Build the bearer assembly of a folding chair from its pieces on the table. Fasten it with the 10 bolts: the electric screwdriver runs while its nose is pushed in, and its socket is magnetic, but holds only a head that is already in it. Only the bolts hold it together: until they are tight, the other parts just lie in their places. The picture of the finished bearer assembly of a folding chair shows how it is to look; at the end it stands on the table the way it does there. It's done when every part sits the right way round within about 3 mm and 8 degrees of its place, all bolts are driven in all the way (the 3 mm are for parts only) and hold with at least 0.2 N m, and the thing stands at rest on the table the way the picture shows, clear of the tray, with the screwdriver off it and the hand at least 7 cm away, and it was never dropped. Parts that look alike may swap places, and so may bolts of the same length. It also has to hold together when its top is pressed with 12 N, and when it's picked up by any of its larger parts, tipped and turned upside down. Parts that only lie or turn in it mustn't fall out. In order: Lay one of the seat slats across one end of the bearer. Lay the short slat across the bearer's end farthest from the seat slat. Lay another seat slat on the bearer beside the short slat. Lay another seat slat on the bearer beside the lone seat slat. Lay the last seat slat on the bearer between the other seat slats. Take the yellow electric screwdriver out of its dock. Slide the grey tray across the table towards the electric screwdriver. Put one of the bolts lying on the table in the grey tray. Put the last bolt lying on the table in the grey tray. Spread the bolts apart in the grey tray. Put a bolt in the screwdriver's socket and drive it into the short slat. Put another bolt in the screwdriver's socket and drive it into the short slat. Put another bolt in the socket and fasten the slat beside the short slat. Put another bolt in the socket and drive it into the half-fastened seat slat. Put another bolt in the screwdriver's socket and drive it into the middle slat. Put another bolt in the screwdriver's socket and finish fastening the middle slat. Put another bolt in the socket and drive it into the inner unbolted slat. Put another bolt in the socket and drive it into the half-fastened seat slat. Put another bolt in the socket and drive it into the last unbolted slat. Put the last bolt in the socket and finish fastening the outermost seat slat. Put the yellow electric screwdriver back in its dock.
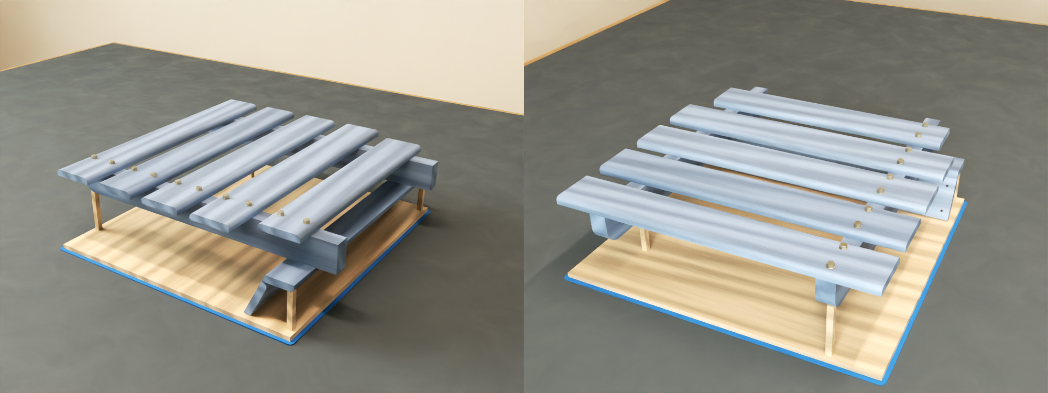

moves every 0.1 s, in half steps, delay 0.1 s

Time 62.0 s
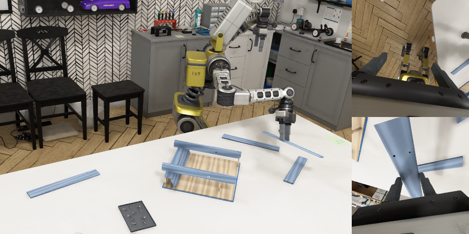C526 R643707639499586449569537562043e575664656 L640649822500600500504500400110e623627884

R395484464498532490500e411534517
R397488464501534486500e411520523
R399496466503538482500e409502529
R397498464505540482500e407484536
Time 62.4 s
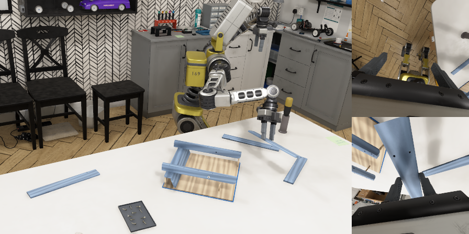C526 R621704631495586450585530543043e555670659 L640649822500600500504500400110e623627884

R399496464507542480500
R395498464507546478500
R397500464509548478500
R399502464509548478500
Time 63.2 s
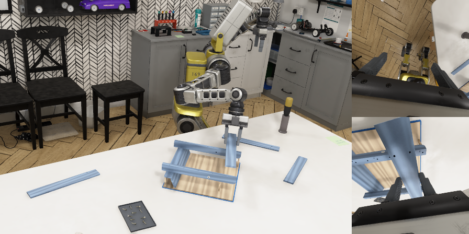C526 R579705617493593464599500483043e527673676 L640649822500600500504500400110e623628884

R476526491500510500500
R492522496
R498514500500500500500
R502508500
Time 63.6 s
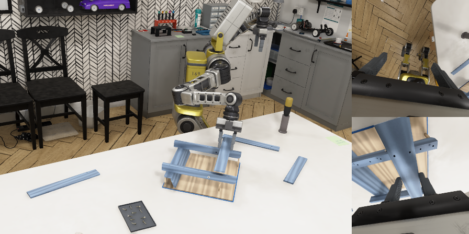C526 R575710615492593465597500477043e525675678 L640649822500600500504500400110e623627884

R502504500
R500502500
hold
hold
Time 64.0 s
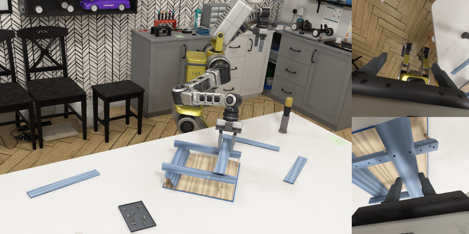C526 R575711615492594465597500477043e524675679 L640649822500600500504500400110e623627884

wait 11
R502500500
R514500493
R525502485
R531504481
R533506479e529502475
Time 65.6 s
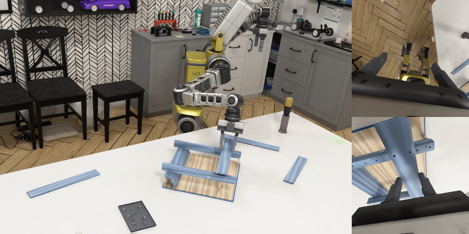C526 R577711614492594466597500477043e526675677 L640649822500600500504500400110e623627884

R533506481
R531506483
R522508487
R512512494
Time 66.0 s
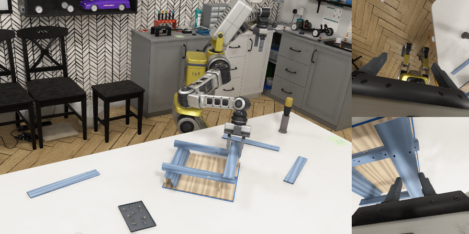C526 R584712610492594466597500477043e532674672 L640649822500600500504500400110e623628884

R504510496
R500506498
R500504500
hold
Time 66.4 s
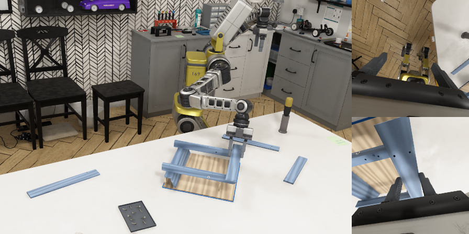C526 R586714608492594465597500477043e533674671 L640649822500600500504500400110e623628884

hold
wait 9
R500502500
R498504500
R498504500
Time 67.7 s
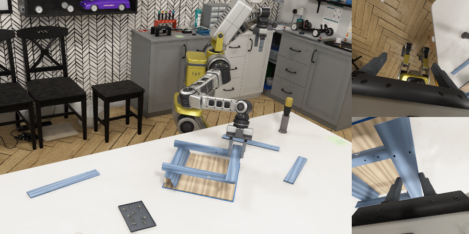C526 R586715609492594465597500477043e533674671 L640649822500600500504500400110e623628884

R500504500
hold
R500502500
R500502500
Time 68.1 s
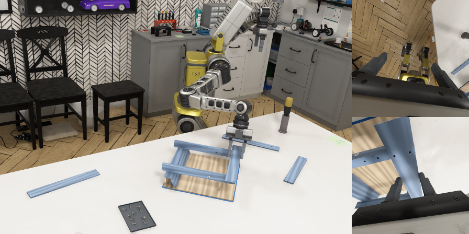C526 R586716608492594465597500477043e533675671 L640649822500600500504500400110e623628884

R500502500
R500504500
hold
R500504500
R498504500500502500500
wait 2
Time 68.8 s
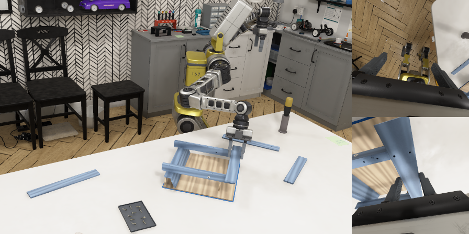C526 R586716608492593465597499477043e533675671 L640649822500600500504500400110e623628884

hold
R500504500502498500500
R502504500502496500500e502508500
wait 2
R500504500500500500500
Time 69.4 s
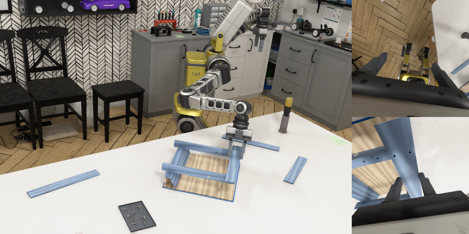C526 R586716608493593465597499477043e533676671 L640649822500600500504500400110e623628884

hold
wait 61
R500504500502500500514
R500504500502500500506
R500502500
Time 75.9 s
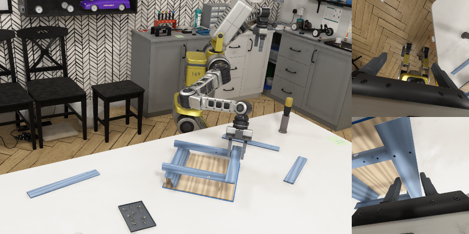C526 R586716608493593465597499477047e533676671 L640649822500600500504500400110e623628884

R500496500
R500494500
R500494500
R500492500
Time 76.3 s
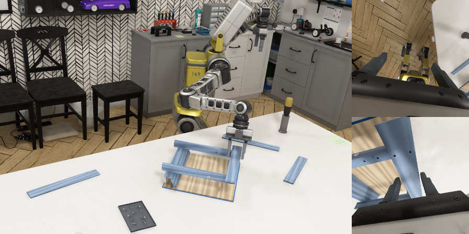C526 R586716608493594466597499477049e533675671 L640649822500600500504500400110e623628884

R500486500
R500480500498502500500
R504472502498506498500
R512468502498516496505
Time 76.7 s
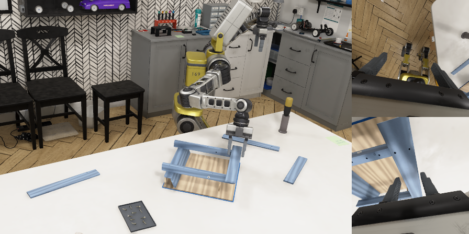C526 R586712608492593465597499476049e533674671 L640649822500600500504500400110e623628884

R530476503498540488500e529504483
R548486506495562480500
R560498508491576474500
R564506508489584472500
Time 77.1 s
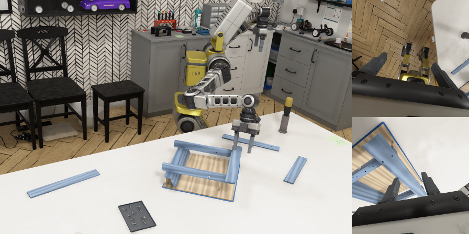C526 R592708609491593466587490452054e539674667 L640649822500600500504500400110e623627884

R566510507489590472500
R566510507489590470503
R564510508489588470500
R564508510489588468500
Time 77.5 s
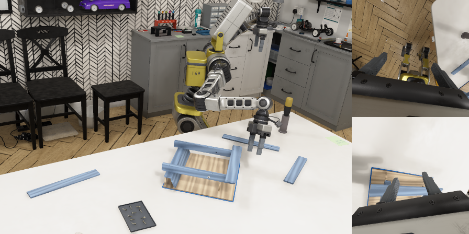C526 R607710611487593465530470410057e549674662 L640649822500600500504500400110e623627884

R566508511487590470500e557496482
R568508511485590471504
R568510509485588471500
R566510507485588469500
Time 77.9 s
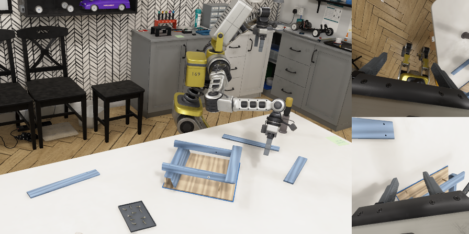C526 R619712613484592465471462412061e562672658 L640649822500600500504500400110e623628884

R564510508483588469500
R566508509483588469505
R566508509483588469500
R566510507483586469500
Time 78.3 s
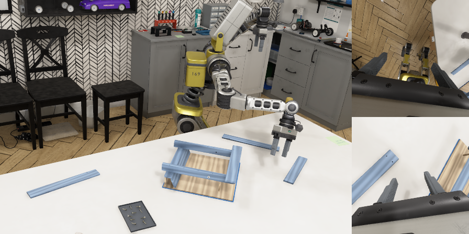C526 R634713615482592465418466454066e575666656 L640649822500600500504500400110e623628884

R566510507481586469500
R564512510481584471503e572468511
R560516508483576473500
R550522506485564477500
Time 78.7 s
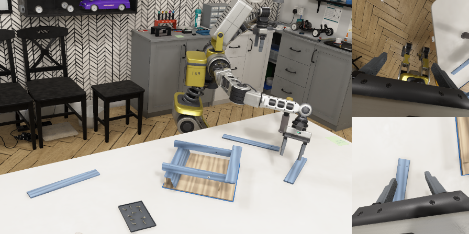C526 R649716617480591464404488524069e590660657 L640649822500600500504500400110e623627884

R532530503489544484500
R518530501494524490500
R506524500498510496500
R502516500
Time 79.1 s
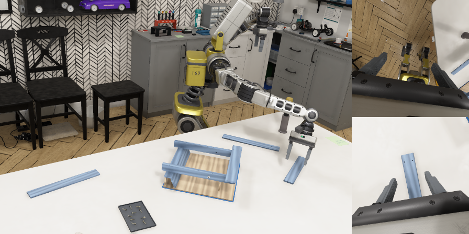C526 R655722617479591464414500550069e600659660 L640649822500600500504500400110e623627884

R500510500
R500506500
hold
hold
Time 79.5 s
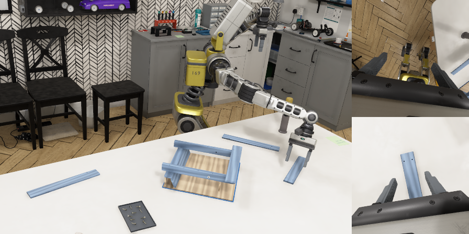C526 R656724617478591464414499551069e601659660 L640649822500600500504500400110e623627884

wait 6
R500500500500500500497
R500508500
R500522500500500500493
R500534500
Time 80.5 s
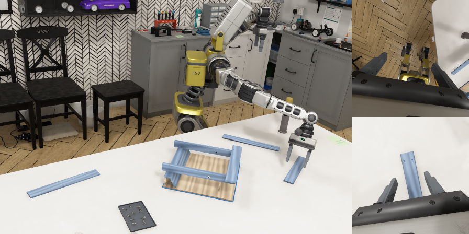C526 R656725617479591464414500550062e601660660 L640649822500600500504500400110e623627884

R500538500
R500534500
R500530500500500498496
R498524500
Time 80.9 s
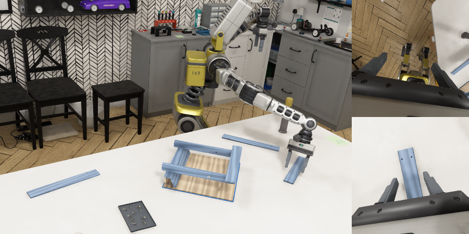C526 R656733617479591464414499550058e603661661 L640649822500600500504500400110e623627884

R500518500
R500514500
R500510500
R500506500
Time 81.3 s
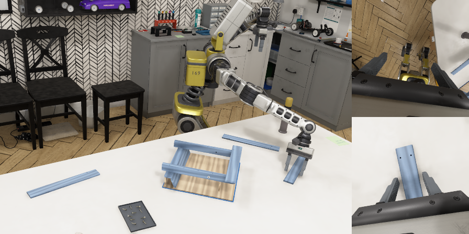C526 R655736617479591464414500550058e603662661 L640649822500600500504500400110e623627884

R500502500
hold
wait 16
R500500500500500500460
R500500500500500500460
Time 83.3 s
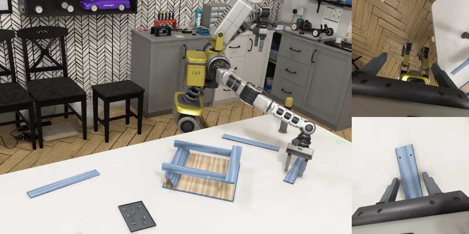C526 R655737617479591464414500551058e603663661 L640649822500600500504500400110e623627884

R500500500500500500460
R500500500500500500490
R500496500500500500490
R500482500500500500490
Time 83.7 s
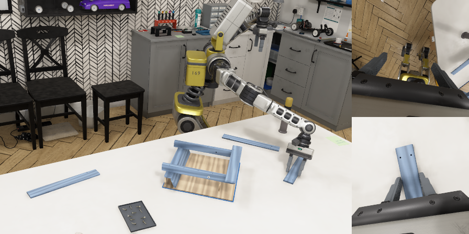C526 R655737617479591464414500551043e603663661 L640649822500600500504500400110e623627884

R500468502500498500500
R500456504500490500500
R500450508500478500500
R499442518500456500500
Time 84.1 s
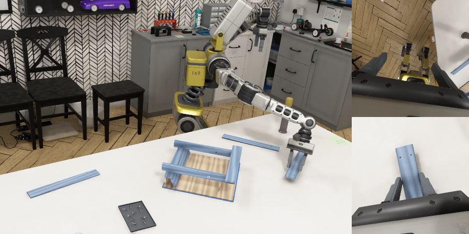C526 R656730618481591463411500546043e601661660 L640649822500600500504500400110e623627884

R499438530500432502500
R499438538500416502500
R500442542500410500500
R500444544500408500500
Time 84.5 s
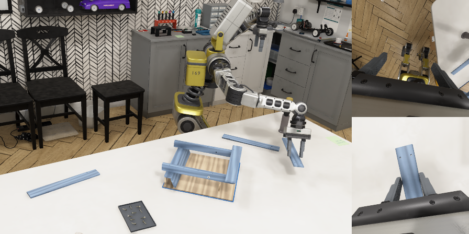C526 R655717624501591458400500496043e586661656 L640649822500600500504500400110e623627884

R500444546500406500500e430526501
R500446548502404502500
R498446550502404502500
R498446552500406500500e464520505
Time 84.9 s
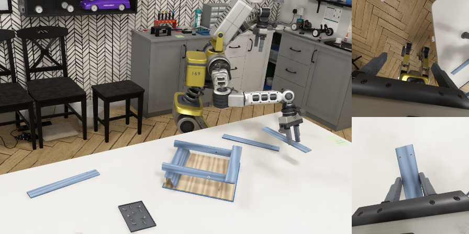C526 R655706633525591467420500440043e570666656 L640649822500600500504500400110e623627884

R496446552500406500500
R494444552500404502500
R490444552500404502500
R490444552500406500500
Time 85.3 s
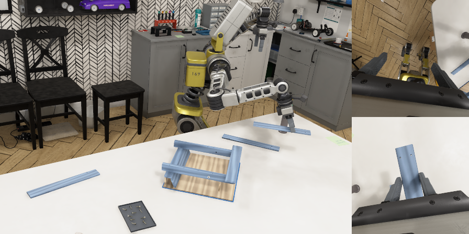C526 R654693645541591494486499401043e565669657 L640649822500600500504500400110e623627884

R490446552502408500500e528494497
R490452546500414502500
R491458538500426502500
R491470528500444502500
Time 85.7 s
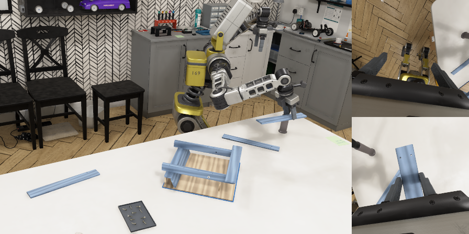C526 R652682656536591520549499413043e569667657 L640649822500600500504500400110e623627884

R493476520500460500500
R495484514500474500500
R498490510500484500500
R500496506500490500500
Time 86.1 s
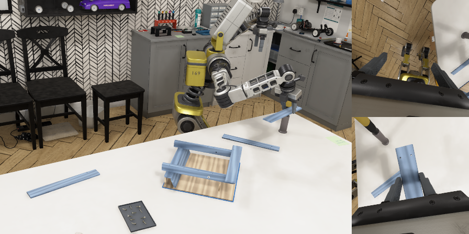C526 R650677660529591529571500429043e573665656 L640649822500600500504500400110e623627884

R500498504500494500500
hold
hold
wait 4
B500500503
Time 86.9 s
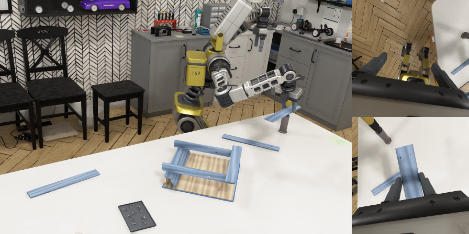C526 R650677661528591530573500432043e574664656 L640649822500600500504500400110e623627884

R508500506500498500500 L496500506500498500500 B500500514
R525500519500494500500 L493500516500494500500 B500500528
R543498534498490502500 L487500529500490500500 B500500543
R550498542498488500500 L483500533500488500500e473502527 B500500555
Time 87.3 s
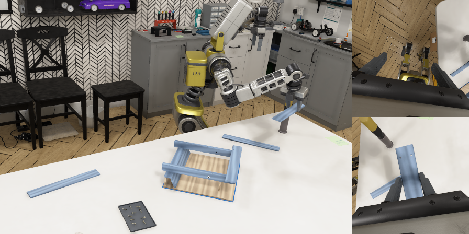C526 R660677668526591533579500438043e581663657 L636649828500600500512500401110e618627888

R546500544500488500500 L481500531500488500500 B500500565
R536500541500490500500 L481500525500490500500 B500500571
R525498533500492500500 L485500517500492500500e477498515 B500500574
R515500521 L490500510 B500500573
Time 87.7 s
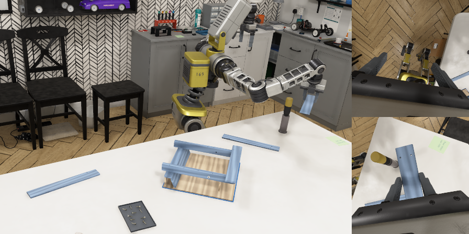C526 R686677696516591537591500459043e613659665 L624649845500600500536500407110e593628900

L494500504500498500500 B500500569
R498500494 L502500498 B500500563
R491498480500504498500 L510500492500504500500 B500500553
R485498467500508498500 L518500487500508500500 B500500541
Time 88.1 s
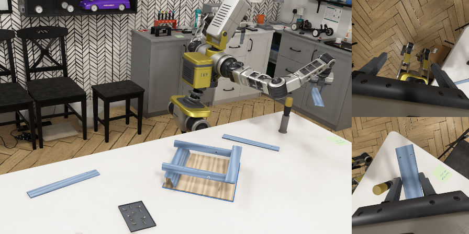C526 R704677728507591540598500482043e638658679 L608649858500600500557500418110e566628905

R480500453500510500500 L523498483500510500500 B500500527
R478500443502510500500 L529498481500510500500 B500500512
R476500439502512500500 L531500481500512500500
R478500447500510502500 L527500483500512500500
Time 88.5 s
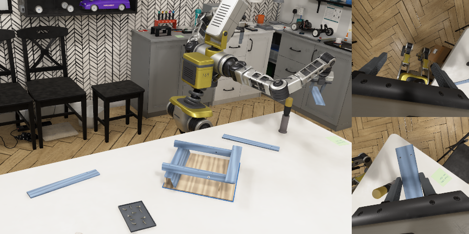C526 R703677727508591541598499481043e641661682 L608649858500600500557500418110e561627903

R485500467498506502500 L516500487
R493500484 L508500496500502500500
R498500496500502500500 Le508506500
hold
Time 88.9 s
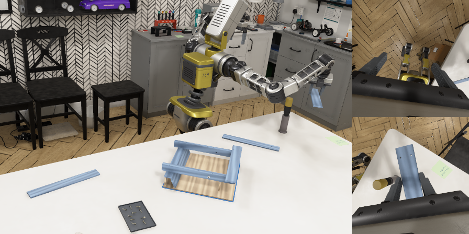C526 R701677721509591540597500477043e637663679 L612649855500600500553500415110e566626901

R498500500 L500502498
hold
L500500500
L500500500
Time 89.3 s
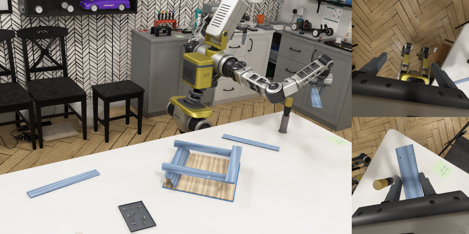C526 R700677721509591540597500477043e636664679 L612649855500600500553500415110e567627901

hold
B497500500
B492500500
B485500500
B479500500
